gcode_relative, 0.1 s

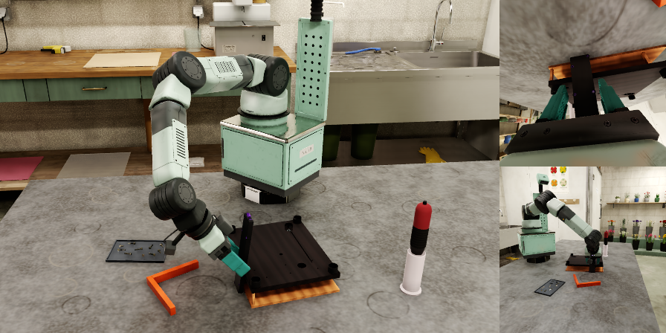R 452 247 79, -51 34 -79, -56 -83 0, 58. Camera 1141 840 712, -71 -58 -40, -63 78 0

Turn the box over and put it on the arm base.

G91 G1 X0.4 Y-0.5 Z0.0 A0.0 B0.0 C-0.3 S58.0
